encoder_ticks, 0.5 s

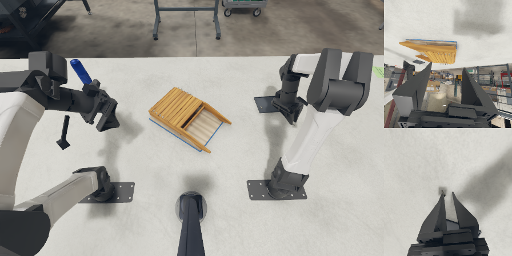R joints -13 24 101 64 105 -41, 330 -437 792, -21 -23 -95, -51 86 -9, 20. L joints -5 -37 121 68 59 -47, 247 256 940, 45 -48 -75, 75 66 3, 70. Camera -90 -1 1392, 55 -1 -84, -2 -100 0
1903,2321,3199,2775,3248,1577,20,1987,1625,3421,2826,2715,1516,70

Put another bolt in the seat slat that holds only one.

1933,2351,3193,2765,3287,1426,19,1987,1625,3421,2826,2715,1516,70
